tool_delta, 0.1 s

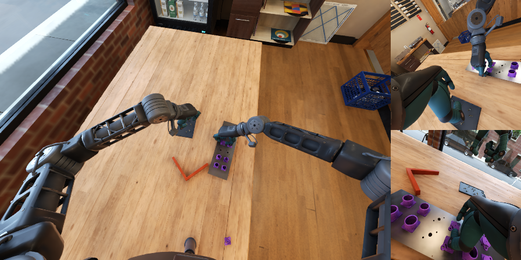R 145 676 241, -5 98 -17, -94 1 35, 12, tips 18 28 106, 17 67 108, 7 43 67, -10 42 60. L -28 540 286, 0 100 0, -79 1 -62, 20, tips 17 -23 107, 17 -71 108, 7 -44 74, -10 -40 66. Base. Head 7 65. Camera 682, 0 91 42, 100 0 0

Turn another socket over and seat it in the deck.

R502499489500500500506t499495500i500503499m500500504r500499504 L501500500500500500501t500501500i500500500m500500500r500500500 B500500500
